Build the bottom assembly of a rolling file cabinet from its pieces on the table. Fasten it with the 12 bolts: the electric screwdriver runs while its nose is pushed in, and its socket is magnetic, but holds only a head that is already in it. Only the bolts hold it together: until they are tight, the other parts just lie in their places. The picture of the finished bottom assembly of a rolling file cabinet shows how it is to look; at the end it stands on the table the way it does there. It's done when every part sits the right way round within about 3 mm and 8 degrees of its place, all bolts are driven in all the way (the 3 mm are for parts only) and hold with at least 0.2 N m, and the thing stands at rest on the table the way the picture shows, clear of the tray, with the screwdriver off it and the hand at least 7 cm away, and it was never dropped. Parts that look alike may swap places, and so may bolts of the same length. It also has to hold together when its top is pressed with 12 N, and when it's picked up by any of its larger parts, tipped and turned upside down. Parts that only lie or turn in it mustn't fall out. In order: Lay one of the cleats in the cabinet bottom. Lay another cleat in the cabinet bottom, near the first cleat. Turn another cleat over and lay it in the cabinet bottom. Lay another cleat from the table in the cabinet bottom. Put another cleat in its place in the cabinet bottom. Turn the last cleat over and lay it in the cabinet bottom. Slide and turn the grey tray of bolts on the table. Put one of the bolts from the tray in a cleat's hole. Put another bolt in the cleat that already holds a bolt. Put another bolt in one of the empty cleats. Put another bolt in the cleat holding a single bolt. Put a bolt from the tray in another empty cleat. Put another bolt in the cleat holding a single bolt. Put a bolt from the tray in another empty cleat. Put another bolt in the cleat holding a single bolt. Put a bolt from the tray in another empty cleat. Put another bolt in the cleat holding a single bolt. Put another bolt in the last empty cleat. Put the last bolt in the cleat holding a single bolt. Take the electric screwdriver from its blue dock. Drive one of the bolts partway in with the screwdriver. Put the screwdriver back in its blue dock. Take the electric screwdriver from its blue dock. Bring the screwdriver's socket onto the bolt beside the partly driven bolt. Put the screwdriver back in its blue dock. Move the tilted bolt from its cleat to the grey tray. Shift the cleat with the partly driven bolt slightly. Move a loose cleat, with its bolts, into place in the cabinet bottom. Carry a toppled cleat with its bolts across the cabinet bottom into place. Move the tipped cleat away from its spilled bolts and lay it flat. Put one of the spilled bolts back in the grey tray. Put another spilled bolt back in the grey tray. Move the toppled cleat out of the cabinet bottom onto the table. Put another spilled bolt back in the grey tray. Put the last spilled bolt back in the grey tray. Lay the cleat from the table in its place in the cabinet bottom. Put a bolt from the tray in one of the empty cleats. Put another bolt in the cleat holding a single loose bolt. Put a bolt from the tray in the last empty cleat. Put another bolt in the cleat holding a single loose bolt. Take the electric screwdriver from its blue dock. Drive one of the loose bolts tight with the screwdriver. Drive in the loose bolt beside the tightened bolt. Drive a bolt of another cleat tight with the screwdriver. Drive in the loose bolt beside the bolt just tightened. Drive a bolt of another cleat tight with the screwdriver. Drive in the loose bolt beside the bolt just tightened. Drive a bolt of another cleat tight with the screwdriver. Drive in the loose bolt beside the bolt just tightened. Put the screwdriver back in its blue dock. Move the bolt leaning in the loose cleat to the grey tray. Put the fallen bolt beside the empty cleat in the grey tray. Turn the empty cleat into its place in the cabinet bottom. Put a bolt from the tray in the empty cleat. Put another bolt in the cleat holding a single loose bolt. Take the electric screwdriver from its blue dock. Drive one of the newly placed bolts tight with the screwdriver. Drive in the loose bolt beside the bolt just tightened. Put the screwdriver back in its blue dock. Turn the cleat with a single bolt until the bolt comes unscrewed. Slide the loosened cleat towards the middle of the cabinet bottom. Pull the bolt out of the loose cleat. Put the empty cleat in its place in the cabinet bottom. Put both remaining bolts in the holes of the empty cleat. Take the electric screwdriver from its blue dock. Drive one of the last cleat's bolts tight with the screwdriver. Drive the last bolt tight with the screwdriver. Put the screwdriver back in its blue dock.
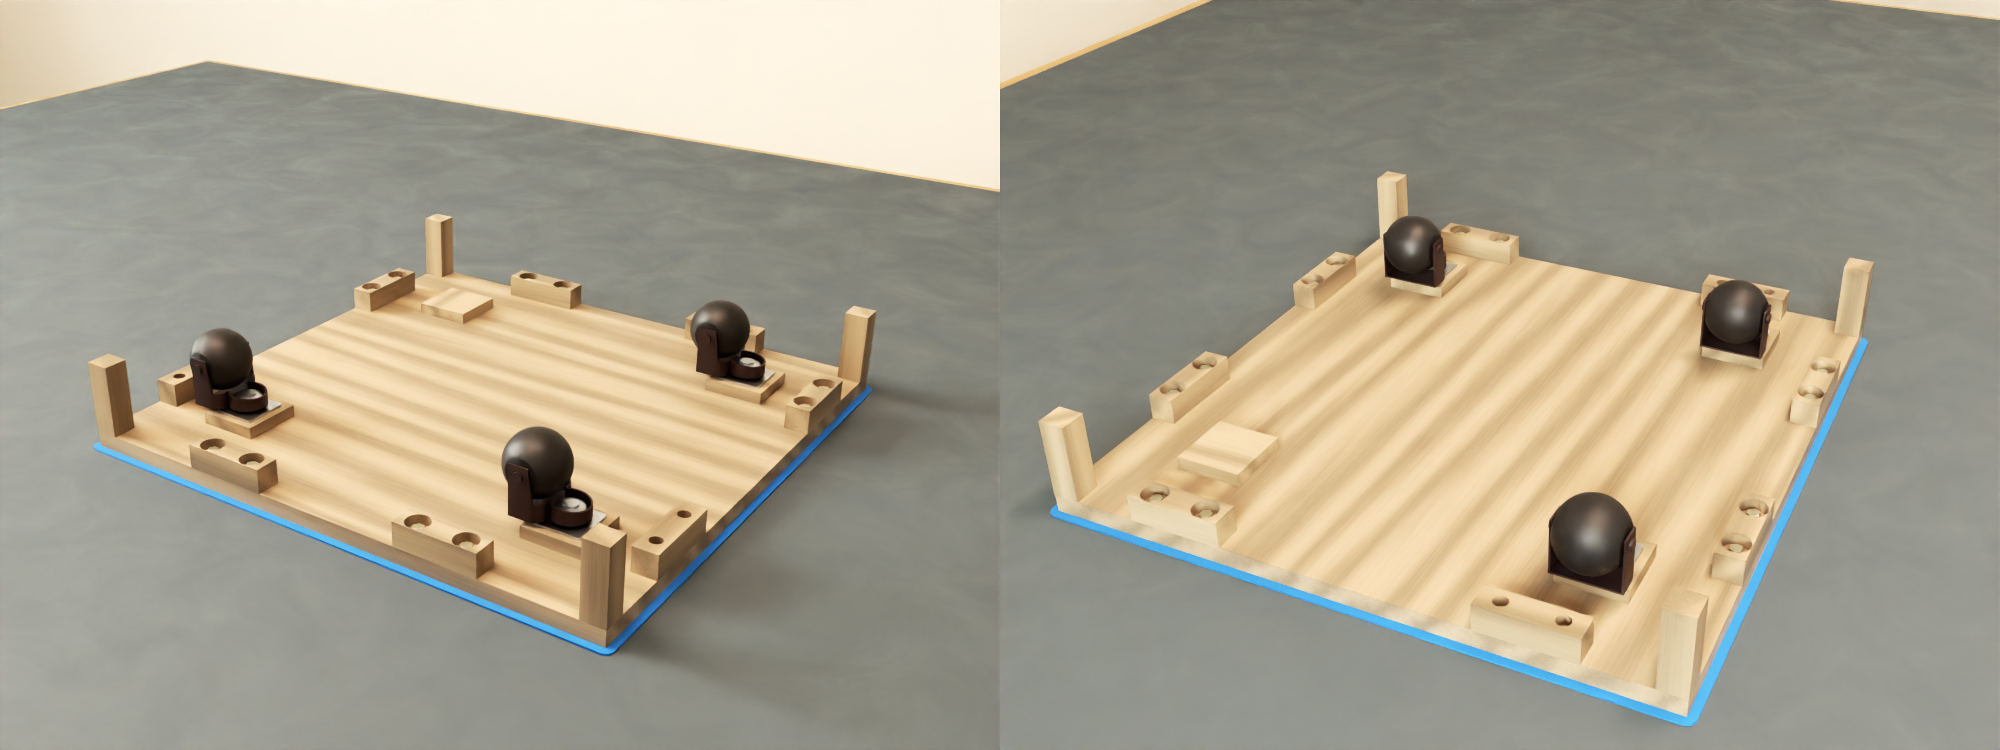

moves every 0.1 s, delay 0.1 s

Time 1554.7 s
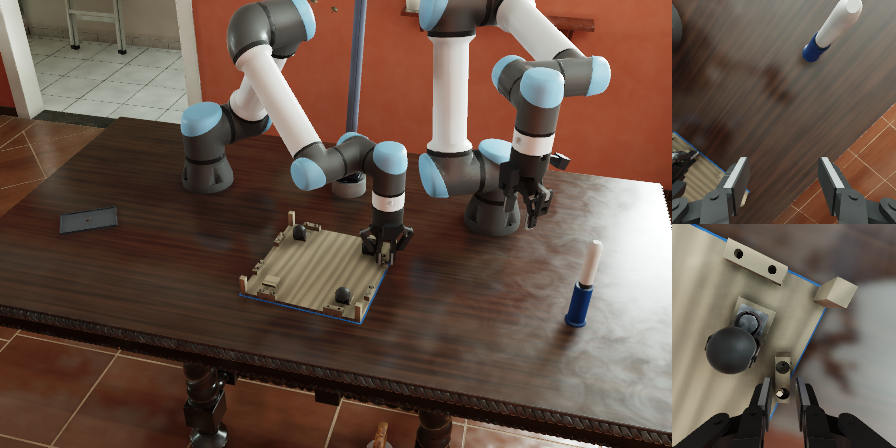C534 R532761595500600500600500507022 L595697547500600501542501409062

R500502500
hold
hold
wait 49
R500500500500500500484
hold
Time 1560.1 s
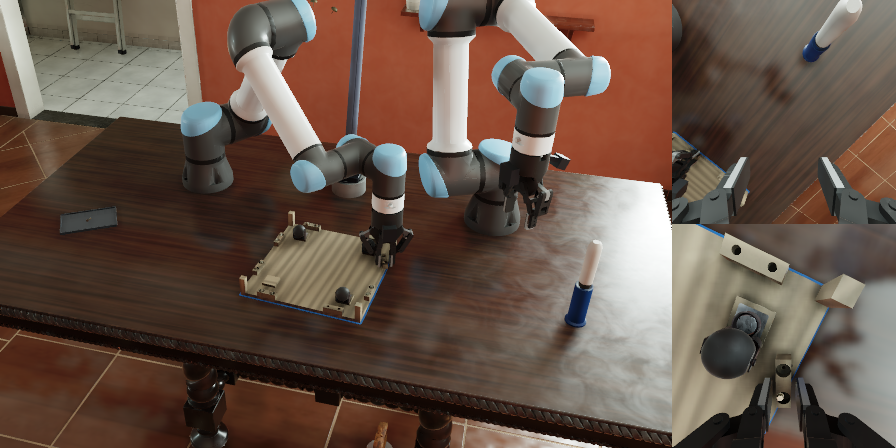C534 R532761595500600499600500507022 L595697547500600501542501409062

hold
R500500500
hold
hold
hold
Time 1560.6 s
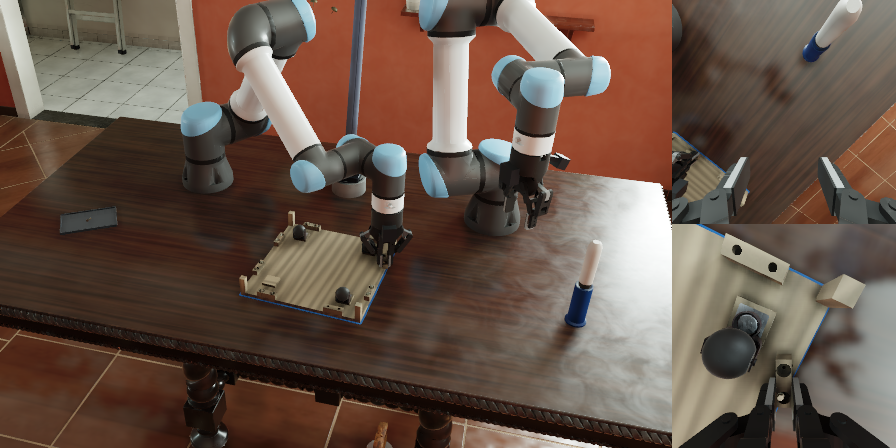C534 R532761595500600499600500507013 L595697547500600501542501409062

hold
hold
hold
hold
hold
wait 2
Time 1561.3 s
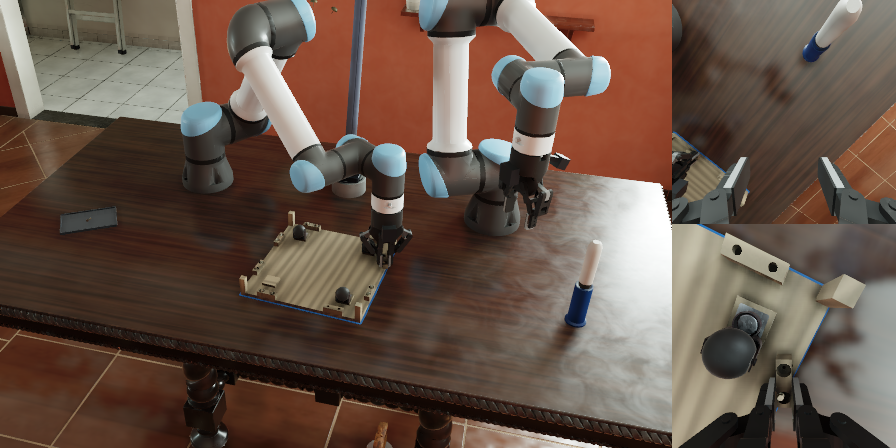C534 R532761595501600500600499507013 L595697547500600501542501409062

hold
hold
hold
hold
hold
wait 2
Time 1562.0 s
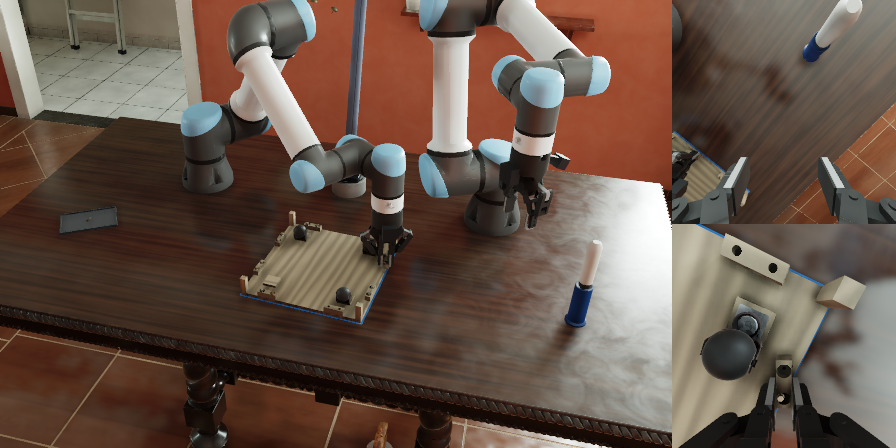C534 R532761595501600499600499507012 L595697547500600501542501409062

hold
R501499500500500501500
hold
hold
hold
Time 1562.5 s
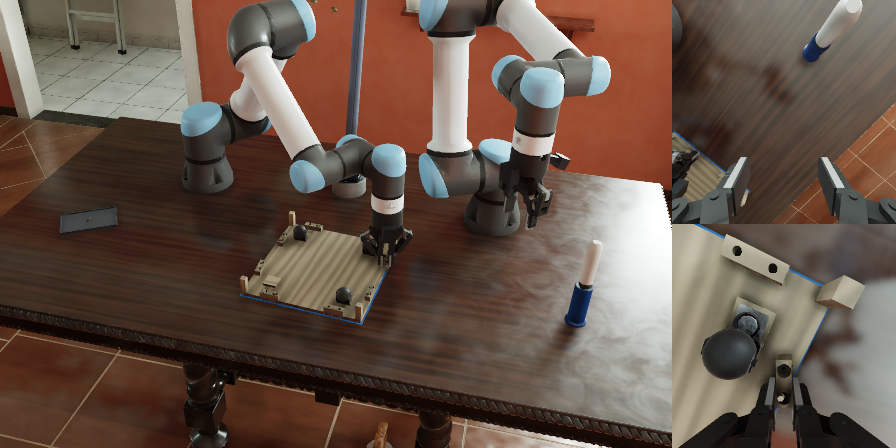C534 R532761595501600500600499507012 L595697547500600501542501409062

hold
hold
hold
hold
hold
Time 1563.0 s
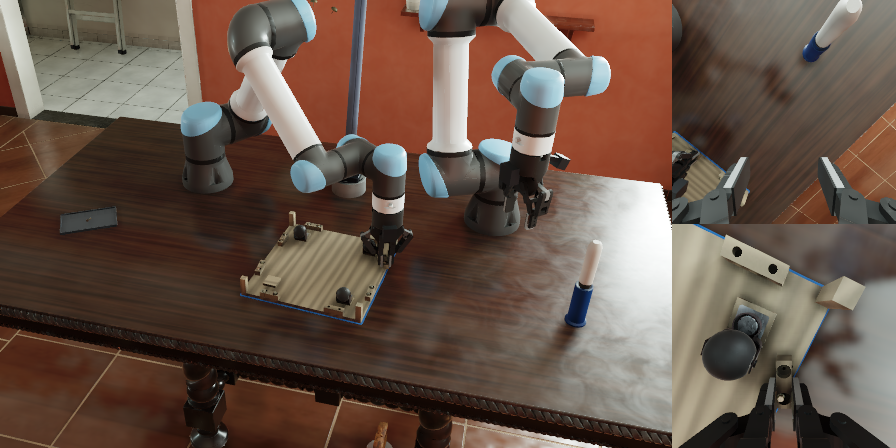C534 R532761595501600499600499507012 L595697547500600501542501409062

hold
hold
hold
hold
hold
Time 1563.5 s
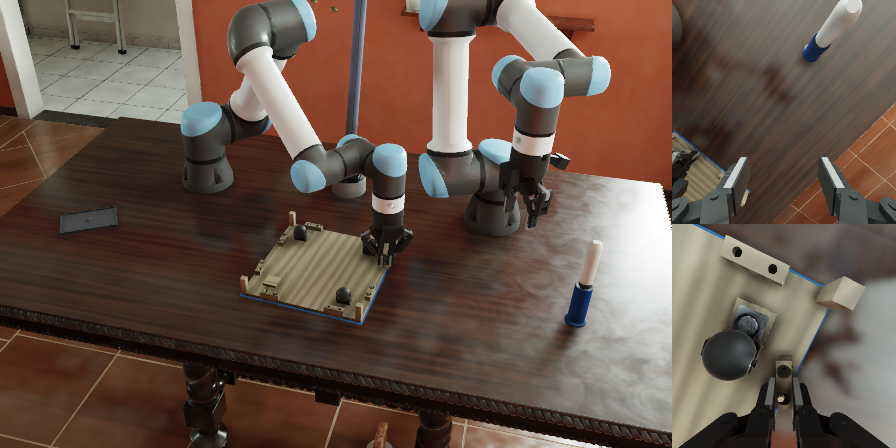C534 R532761595501600500600499507012 L595697547500600501542501409062

hold
hold
hold
hold
hold
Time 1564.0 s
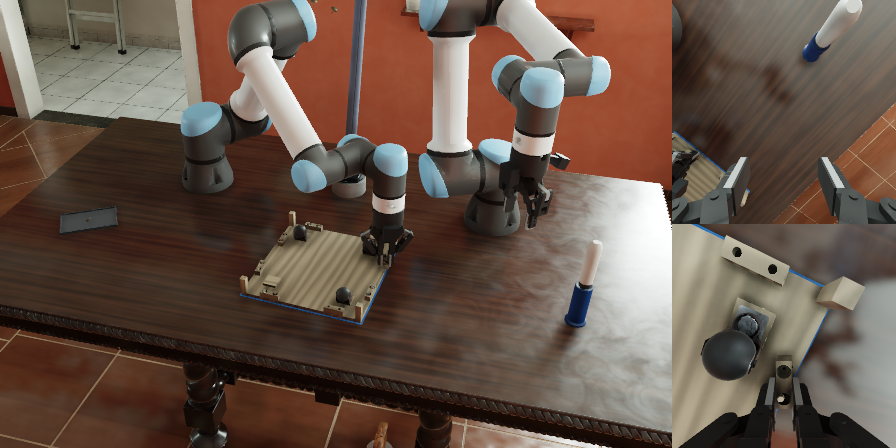C534 R532761595500600499600500507012 L595697547500600501542501409062

hold
hold
hold
hold
R498501500501500502500
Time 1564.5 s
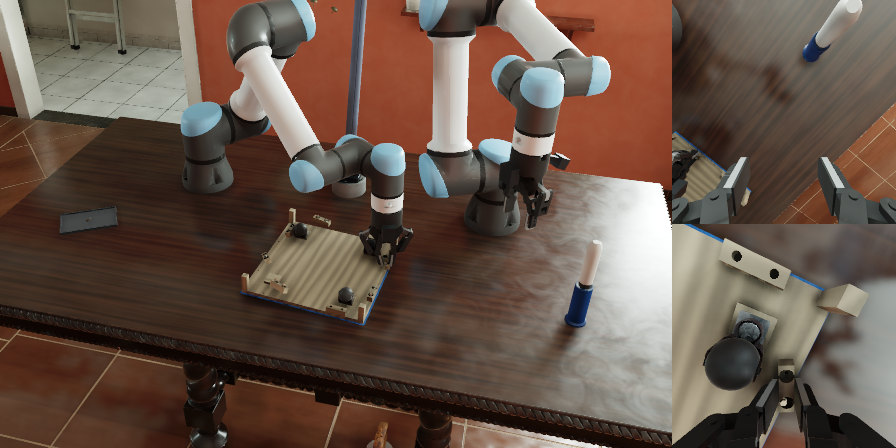C534 R532761595501600499600499508013 L595697547500600501542501409062

R499501500
hold
hold
hold
hold
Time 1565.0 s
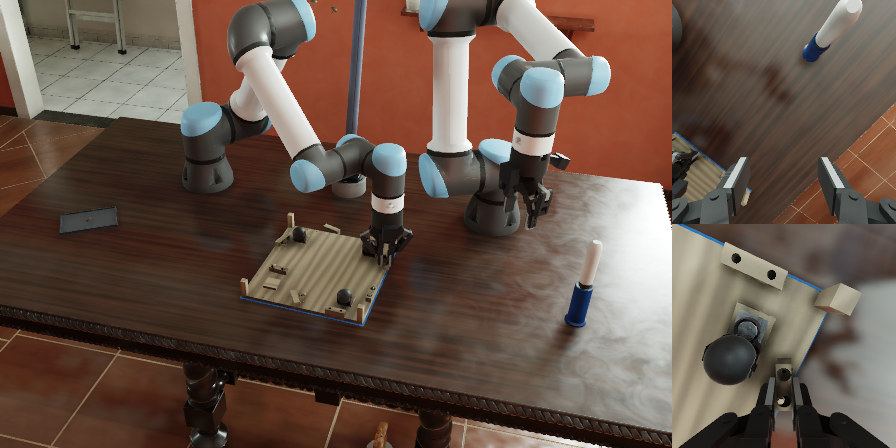C534 R532761595501600499600499508012 L595697547500600501542501409062

hold
hold
hold
hold
hold
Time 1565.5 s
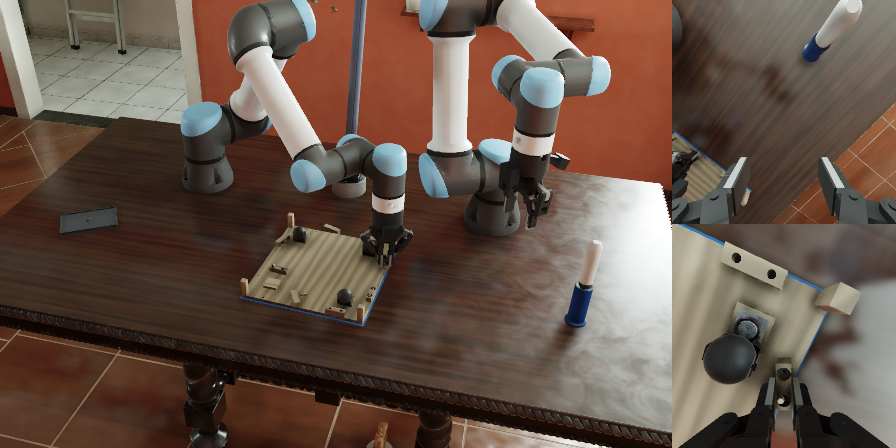C534 R532761595501600500600499508013 L595697547500600501542501409062

hold
hold
hold
hold
hold
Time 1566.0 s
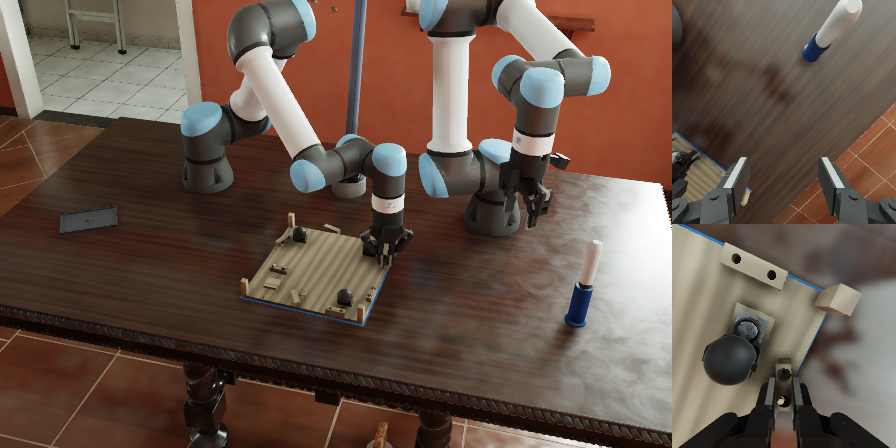C534 R532761595501600499600499508012 L595697547500600501542501409062

hold
hold
hold
hold
hold
